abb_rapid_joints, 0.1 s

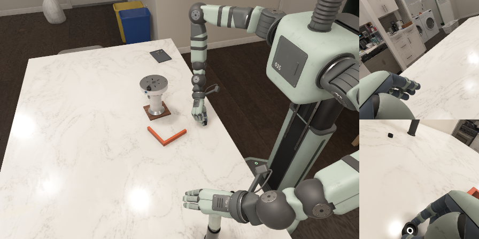R joints 96 43 9 110 -26 -3 -78, 333 -176 773, -29 30 -91, 72 69 0, 7, tips 13 25 105, 13 53 106, 5 37 56, -8 35 50. L joints 140 57 9 93 -6 -29 -51, 539 313 1028, -1 -45 -89, -92 36 -17, 81, tips 13 9 104, 18 -86 105, 4 -88 105, -10 -88 102. Torso joints 771. Base. Camera 691 588 1613, -21 -68 -70, -95 30 -1
T_ROB_R: MoveAbsJ [95.7,42.8,9.4,109.8,-26.3,-2.9,-78.3], vmax, fine, tool0;
T_ROB_R: g_MoveTo 7.2;
T_ROB_R: Set_thumb [12.7,24.9,104.7];
T_ROB_R: Set_index [12.7,52.8,106.0];
T_ROB_R: Set_middle [5.3,36.7,55.7];
T_ROB_R: Set_ring [-8.1,35.1,49.7];
T_ROB_L: MoveAbsJ [139.8,56.9,9.3,93.5,-5.8,-29.5,-51.0], vmax, fine, tool0;
T_ROB_L: g_MoveTo 80.6;
T_ROB_L: Set_thumb [12.8,9.1,103.7];
T_ROB_L: Set_index [17.5,-86.0,105.3];
T_ROB_L: Set_middle [3.5,-87.7,105.4];
T_ROB_L: Set_ring [-10.3,-87.9,102.5];
Set_torso [770.8];
Set_base [0.0,0.0,0.0];

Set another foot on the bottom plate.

T_ROB_R: MoveAbsJ [96.6,42.9,9.1,110.5,-26.1,-2.9,-78.3], vmax, fine, tool0;
T_ROB_R: g_MoveTo 0.0;
T_ROB_R: Set_thumb [12.7,33.4,103.1];
T_ROB_R: Set_index [13.7,44.5,103.8];
T_ROB_R: Set_middle [5.2,36.7,55.5];
T_ROB_R: Set_ring [-8.1,35.1,49.6];
T_ROB_L: Set_thumb [13.1,9.8,103.2];
T_ROB_L: Set_index [17.6,-88.1,105.2];
T_ROB_L: Set_middle [3.5,-87.5,105.4];
T_ROB_L: Set_ring [-10.4,-87.9,102.5];
Set_base [-0.2,0.0,0.0];
